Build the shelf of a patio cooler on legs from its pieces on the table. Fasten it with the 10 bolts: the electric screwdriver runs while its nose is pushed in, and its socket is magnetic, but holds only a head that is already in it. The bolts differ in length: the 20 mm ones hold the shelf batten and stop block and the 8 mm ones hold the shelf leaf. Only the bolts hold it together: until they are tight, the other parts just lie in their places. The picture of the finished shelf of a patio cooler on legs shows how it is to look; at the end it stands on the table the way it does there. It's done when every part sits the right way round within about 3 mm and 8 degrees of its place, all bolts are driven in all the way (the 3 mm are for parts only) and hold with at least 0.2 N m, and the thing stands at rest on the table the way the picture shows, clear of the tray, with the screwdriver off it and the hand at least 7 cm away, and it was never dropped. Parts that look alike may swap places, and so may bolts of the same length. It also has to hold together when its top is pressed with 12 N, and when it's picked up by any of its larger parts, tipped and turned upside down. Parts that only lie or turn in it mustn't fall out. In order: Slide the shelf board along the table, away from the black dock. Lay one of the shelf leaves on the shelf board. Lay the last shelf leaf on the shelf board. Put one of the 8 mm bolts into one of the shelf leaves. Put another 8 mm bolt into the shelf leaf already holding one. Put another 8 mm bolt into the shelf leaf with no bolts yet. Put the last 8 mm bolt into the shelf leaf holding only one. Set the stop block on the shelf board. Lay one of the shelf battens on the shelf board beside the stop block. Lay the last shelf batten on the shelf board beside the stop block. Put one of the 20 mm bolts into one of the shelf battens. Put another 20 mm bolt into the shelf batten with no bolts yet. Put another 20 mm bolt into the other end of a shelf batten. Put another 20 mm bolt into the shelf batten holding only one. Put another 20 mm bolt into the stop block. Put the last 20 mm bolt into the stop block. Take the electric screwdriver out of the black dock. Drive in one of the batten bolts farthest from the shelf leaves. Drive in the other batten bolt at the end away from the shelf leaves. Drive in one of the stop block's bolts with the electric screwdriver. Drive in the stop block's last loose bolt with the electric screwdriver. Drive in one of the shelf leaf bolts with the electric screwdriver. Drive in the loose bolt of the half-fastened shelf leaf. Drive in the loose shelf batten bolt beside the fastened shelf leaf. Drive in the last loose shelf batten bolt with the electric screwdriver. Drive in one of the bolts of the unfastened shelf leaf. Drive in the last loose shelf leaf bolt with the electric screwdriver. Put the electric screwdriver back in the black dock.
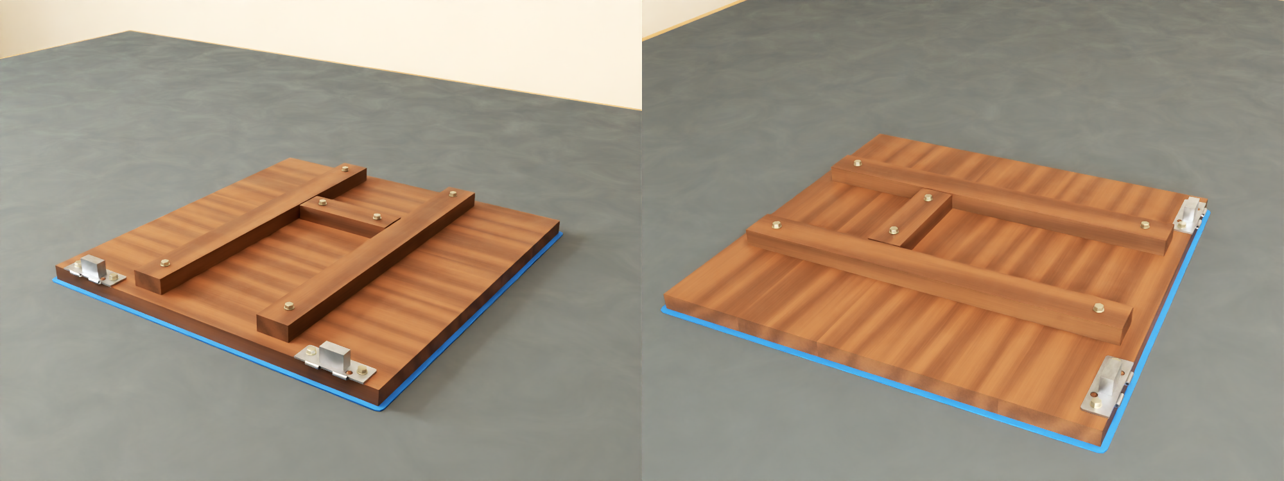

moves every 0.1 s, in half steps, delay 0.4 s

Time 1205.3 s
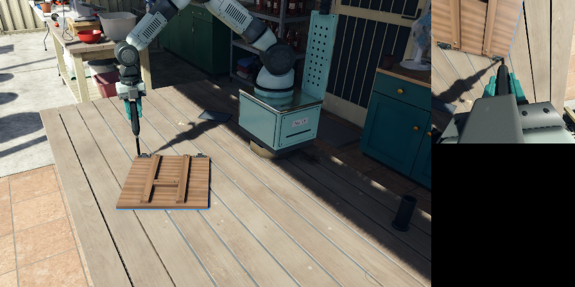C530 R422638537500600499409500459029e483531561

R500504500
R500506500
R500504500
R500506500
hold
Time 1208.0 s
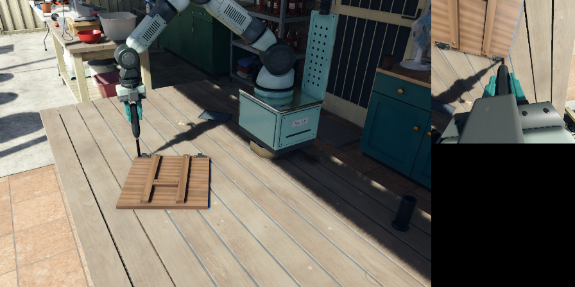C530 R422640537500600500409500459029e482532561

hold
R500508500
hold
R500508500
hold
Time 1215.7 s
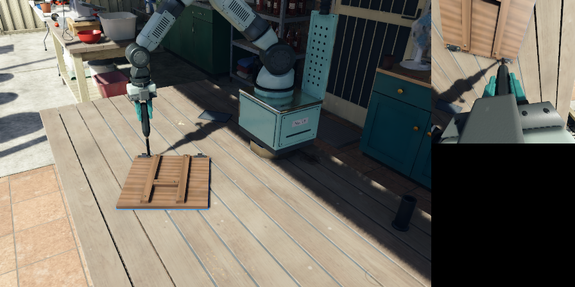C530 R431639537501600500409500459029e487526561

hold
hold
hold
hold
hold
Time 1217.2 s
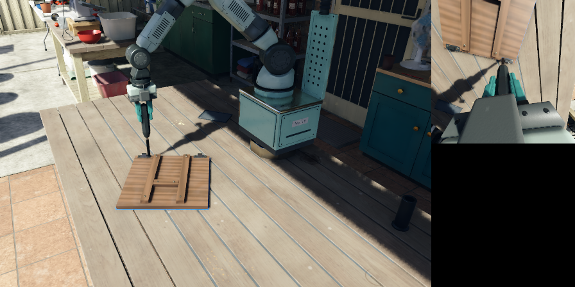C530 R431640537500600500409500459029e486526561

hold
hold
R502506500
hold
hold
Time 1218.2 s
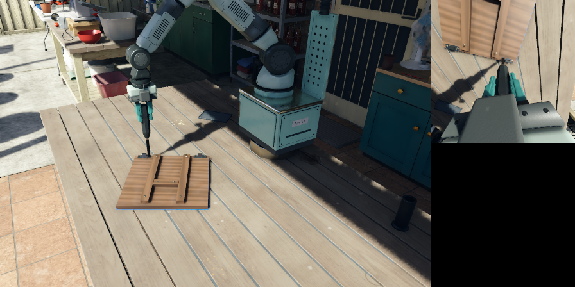C530 R432640537500600500409500459029e486526561

R502506500
R500508500
hold
hold
hold
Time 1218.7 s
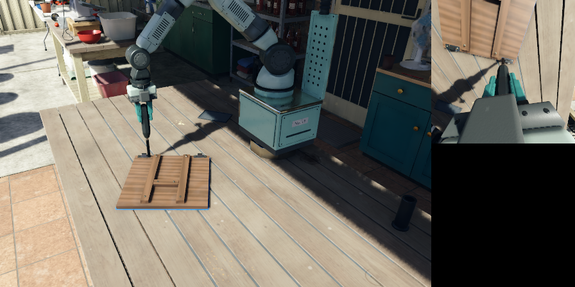C530 R431641537500600500409500459029e486526561

hold
R502508500
hold
hold
R500506500
hold
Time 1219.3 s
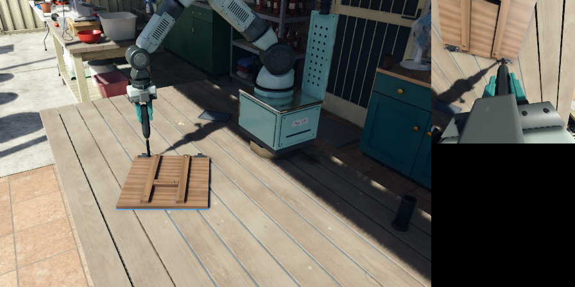C530 R431641537500600500409500459029e486527561

hold
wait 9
R502496500
R502482500
R514470492
R530462481
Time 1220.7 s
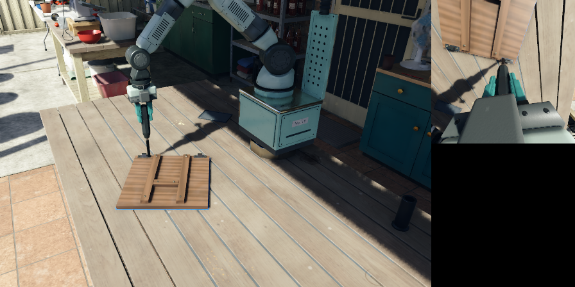C530 R431641537500600500409500459029e486527561

R537466475
R535474475
R526486481
R512500492
R502508498
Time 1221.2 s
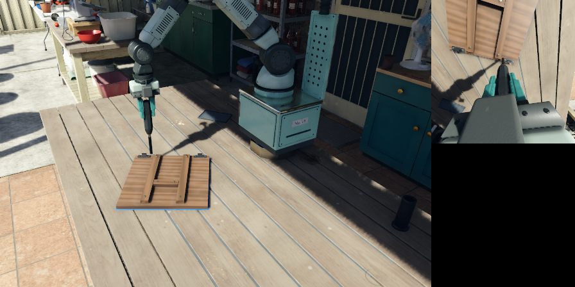C530 R435635535500600499409500459029e490523560

R500508498
hold
hold
hold
hold
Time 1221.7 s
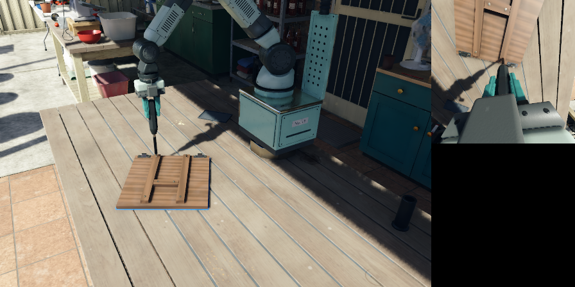C530 R440634531500600499409500459029e493520559

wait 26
R502502500
hold
R500502502
R500502502
R500504500
R500506500
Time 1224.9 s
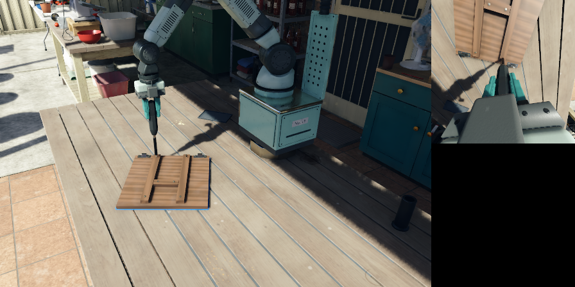C530 R440635531500600500409500459029e493520558

R500508500
R502508500
R502508500
hold
R500508500
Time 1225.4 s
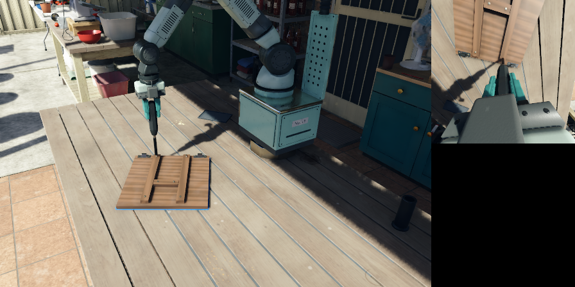C530 R440635532500600500409500459029e493520559

hold
R504510500
hold
R504510500
R502510500
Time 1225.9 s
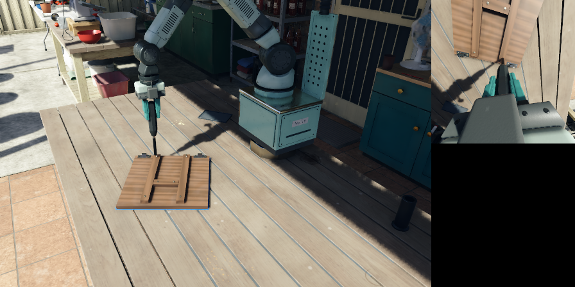C530 R439636532499600500409499459029e493520558

hold
hold
hold
hold
R500508500
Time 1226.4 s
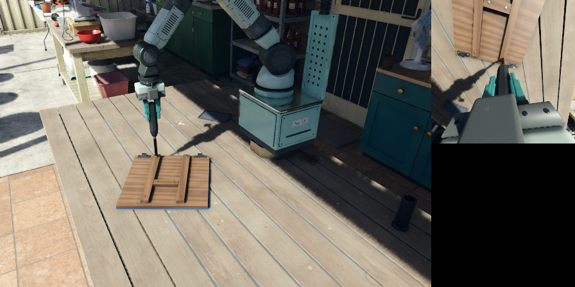C530 R440636532500600500409500459029e492521558

hold
hold
hold
R502506498
hold
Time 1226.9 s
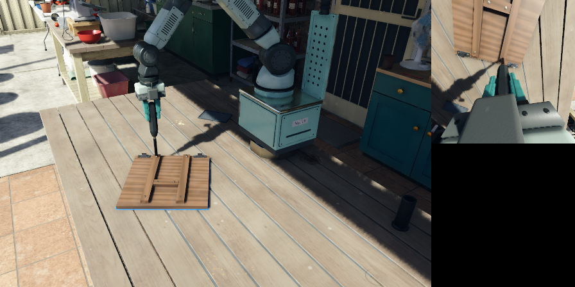C530 R440637532500600500409500459029e492521558

R502508498
hold
hold
hold
hold
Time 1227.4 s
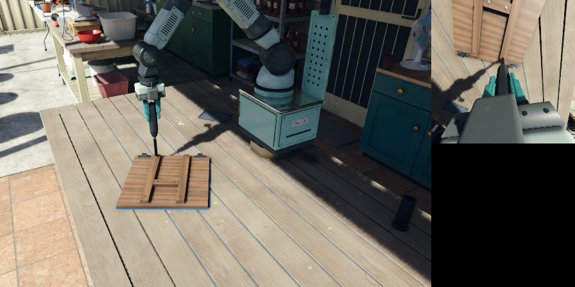C530 R440637532500600500409500459029e492521558

R500508500
hold
R502508500
R502508500
hold
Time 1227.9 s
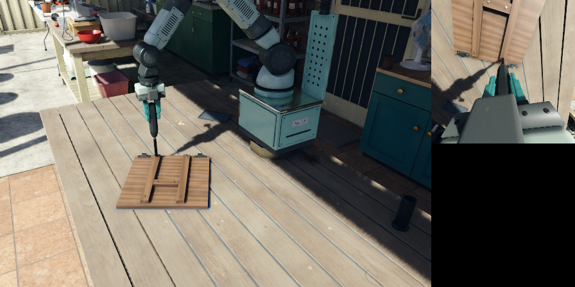C530 R440637532500600500409500459029e492521558

hold
hold
hold
hold
R502508498
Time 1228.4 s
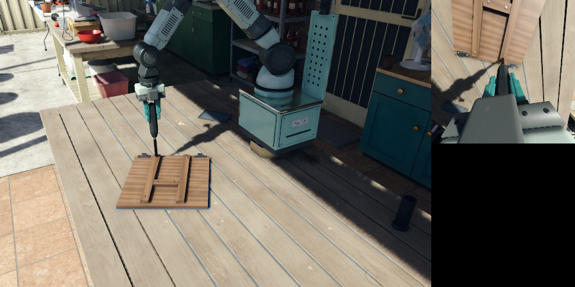C530 R440637532500600500409500459029e492521558

hold
R502508500
Re498502496
R502508500
hold
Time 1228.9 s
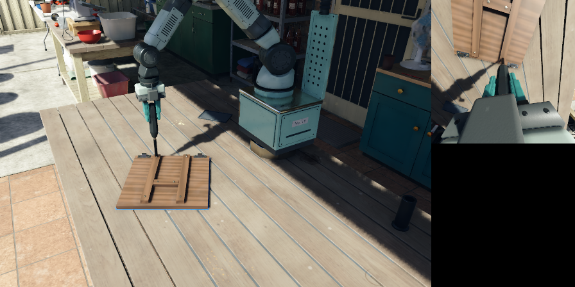C530 R440637532500600500409500459029e492521558

R502508498
hold
hold
R502508500
hold
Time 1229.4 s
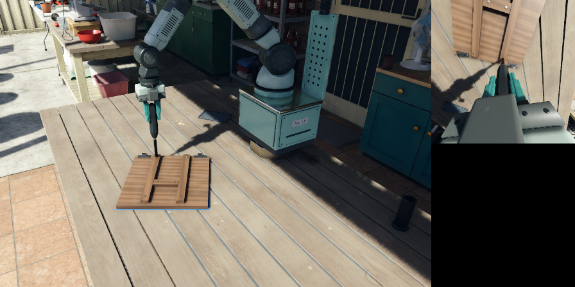C530 R440638532500600500409500459029e492521557

hold
R502508498
hold
hold
R502508500
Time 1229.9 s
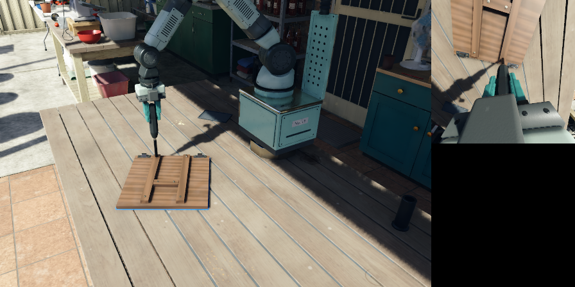C530 R440638532500600500409500459029e492521557

hold
hold
hold
hold
hold
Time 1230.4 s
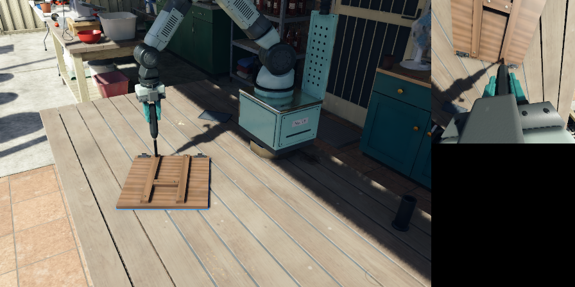C530 R440638532500600500409500459029e492521557

hold
hold
hold
hold
hold
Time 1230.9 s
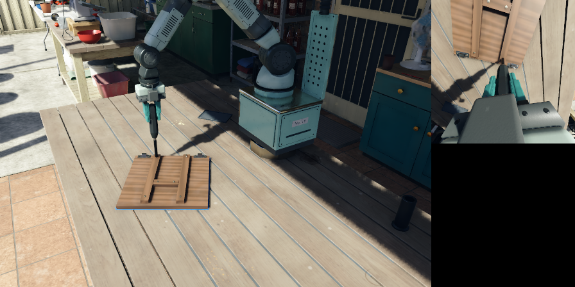C530 R440638532500600500409500459029e492521557

R502496498
R502480498
R518472500
R538470499
R564476502
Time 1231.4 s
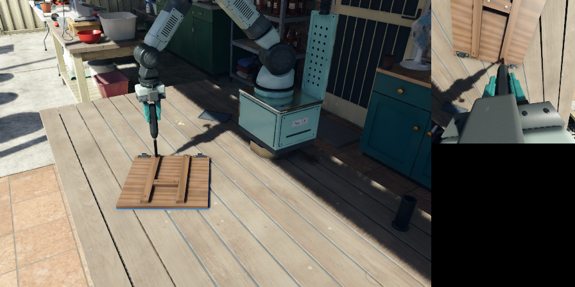C530 R440638532500600500409500459029e492521557

R584482504
R594486504
R592490502
R574498500
R546508499
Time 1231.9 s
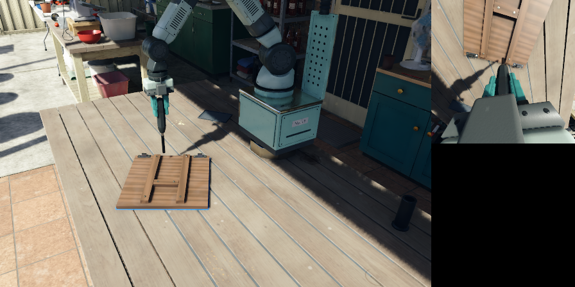C530 R452632532500600499409500459029e502513558

R524512499
R510512500
R502510500
R500506500
R500502500
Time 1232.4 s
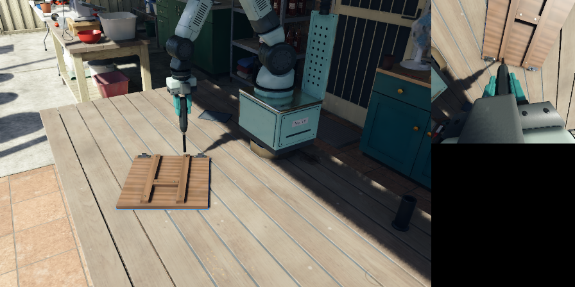C530 R468632532500600499409500459029e510508558

R500500500
hold
hold
hold
hold
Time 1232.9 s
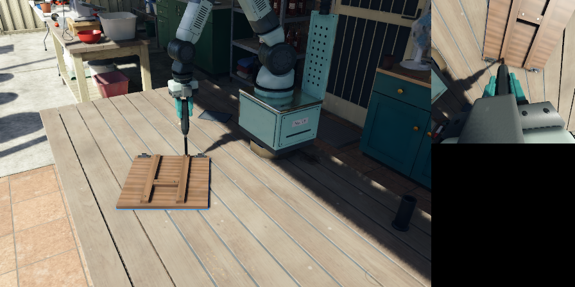C530 R469634532500600499409500459029e509509557

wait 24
R500500500
R500502500
R500504500
R500504500
R500502500
R500504500
R500506500
R500506500
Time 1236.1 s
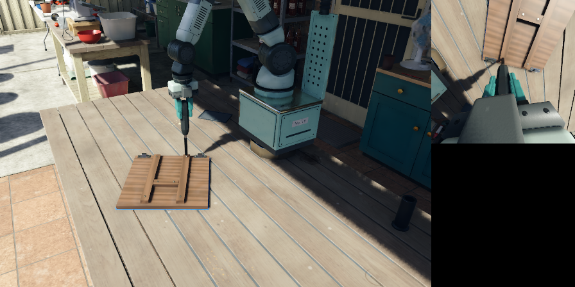C530 R469635532500600499409500459029e508509557

R500506500
R500506500
R500508502
hold
R504508502
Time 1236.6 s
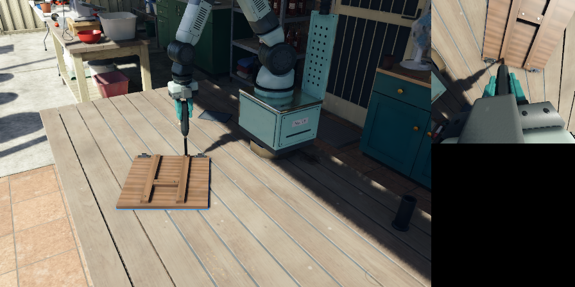C530 R468635532500600500409500459029e508510557

hold
R500508500
hold
hold
R498508498
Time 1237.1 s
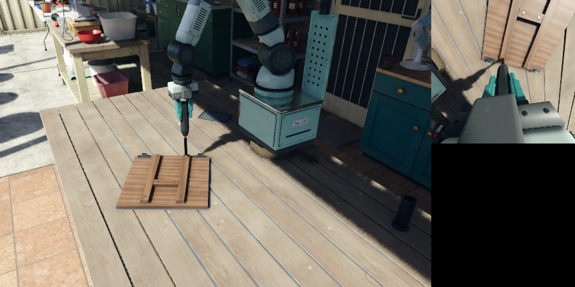C530 R468636532500600499409500459029e508510557

hold
R504510502
R508510496
R500498500500500500500
R498498502500500502500
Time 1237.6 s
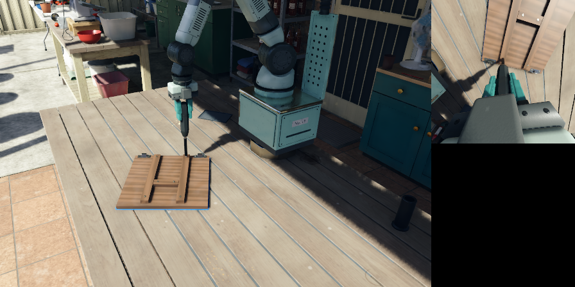C530 R468636531499600498409499459029e507510557

hold
hold
hold
hold
hold
